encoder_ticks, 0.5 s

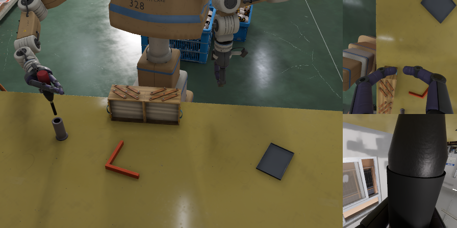R joints 66 45 -82 73 9 25 -15, 628 -191 1043, 64 77 -1, -77 64 2, 0, tips 0 24 142, 0 31 157. L joints 123 46 -112 110 -84 20 -10, 370 330 1002, 0 0 -100, 94 34 0, 12, tips 0 14 130, 0 -14 131. Torso joints 495. Base. Camera 1350 396 1781, -69 -17 -70, -25 97 1
2796,2562,1112,2875,2148,2330,1883,0,0,24,142,0,31,157,3446,2575,771,3300,1091,2280,1940,12,0,14,130,0,-14,131,495,0,0,2048

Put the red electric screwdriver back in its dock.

2777,2543,1111,2844,2159,2345,1872,0,15,57,108,-18,-29,135,3447,2575,771,3301,1091,2280,1940,12,0,14,130,0,-14,131,495,0,0,2048
